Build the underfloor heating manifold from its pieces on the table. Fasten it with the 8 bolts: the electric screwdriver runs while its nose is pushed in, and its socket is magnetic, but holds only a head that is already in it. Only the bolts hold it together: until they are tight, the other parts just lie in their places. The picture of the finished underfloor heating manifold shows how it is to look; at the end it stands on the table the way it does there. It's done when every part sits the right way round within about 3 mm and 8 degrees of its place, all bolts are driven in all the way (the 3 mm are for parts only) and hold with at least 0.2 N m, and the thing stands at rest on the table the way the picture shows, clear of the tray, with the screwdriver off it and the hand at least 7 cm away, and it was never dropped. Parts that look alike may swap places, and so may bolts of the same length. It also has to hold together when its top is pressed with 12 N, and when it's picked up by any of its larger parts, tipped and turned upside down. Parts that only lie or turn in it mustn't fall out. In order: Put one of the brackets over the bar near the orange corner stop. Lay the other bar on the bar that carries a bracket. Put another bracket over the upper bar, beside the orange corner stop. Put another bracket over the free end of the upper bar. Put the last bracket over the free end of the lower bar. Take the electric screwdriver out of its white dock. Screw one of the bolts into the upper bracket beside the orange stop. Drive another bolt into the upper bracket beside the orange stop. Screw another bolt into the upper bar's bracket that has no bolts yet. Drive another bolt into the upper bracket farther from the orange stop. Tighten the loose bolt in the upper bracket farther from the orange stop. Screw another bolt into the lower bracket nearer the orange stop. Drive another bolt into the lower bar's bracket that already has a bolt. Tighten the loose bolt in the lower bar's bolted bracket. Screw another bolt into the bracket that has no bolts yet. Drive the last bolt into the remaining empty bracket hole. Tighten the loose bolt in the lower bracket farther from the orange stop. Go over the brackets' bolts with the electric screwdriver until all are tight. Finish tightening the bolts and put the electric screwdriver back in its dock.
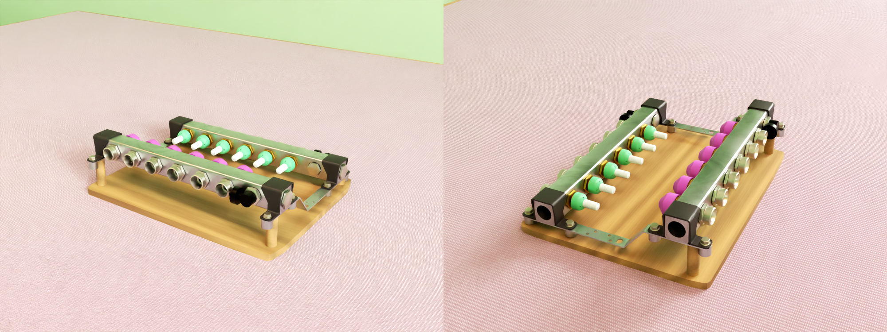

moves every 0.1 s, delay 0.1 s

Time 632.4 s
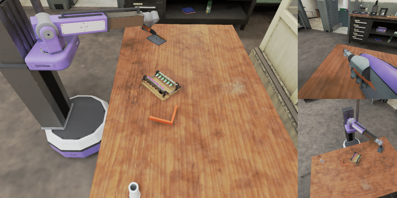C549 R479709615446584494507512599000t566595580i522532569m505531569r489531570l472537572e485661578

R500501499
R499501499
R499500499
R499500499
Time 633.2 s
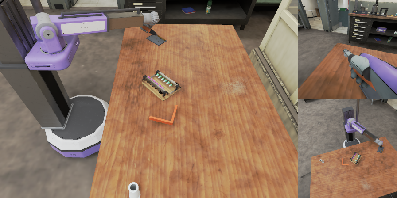C549 R479710615447585493507512599000t566595580i522532569m505531569r489530570l472537572e485662578

R500498499
R501497499
R501496499
R501496499
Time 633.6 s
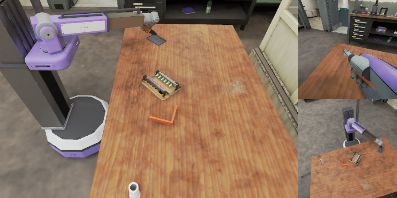C549 R480710615447585493507512599000t566595580i522532569m505531569r489530570l472537572e485662578

hold
R499496499
R497494500
R497492500
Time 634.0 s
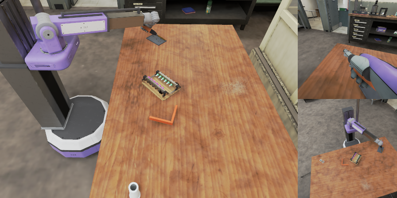C549 R479709615447584494507512599000t566595580i522532569m505531569r489530570l472537572e485661578

R497491500
R498492500
hold
hold
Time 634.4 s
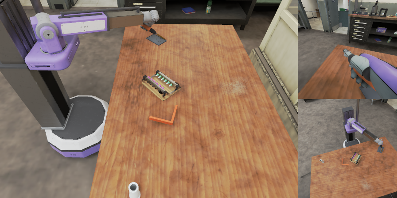C549 R479707615447584494507512599000t566595580i522532569m505531569r489530570l472537572e485659578

R500498499
hold
hold
hold
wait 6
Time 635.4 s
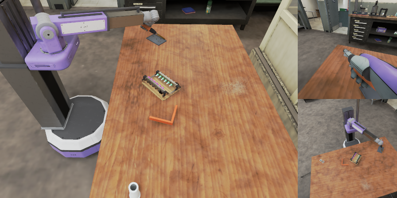C549 R479707615446584494507512599000t566595580i522532569m505531569r489530570l472537572e485660578

hold
hold
hold
hold
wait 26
